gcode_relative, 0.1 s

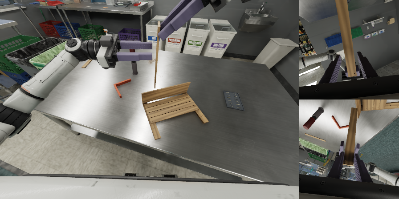R 500 -29 403, 12 71 -69, -98 0 -17, 30. L 510 15 338, 0 -100 0, 99 0 17, 50. Base. Head 2 51. Camera 146 2 506, 63 2 -78, 3 -100 0

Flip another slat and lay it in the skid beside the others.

T1 G91 G1 X0.0 Y0.0 Z0.0 A0.0 B0.0 C0.0 S19.9
T2 G91 G1 X0.1 Y-3.6 Z-0.5
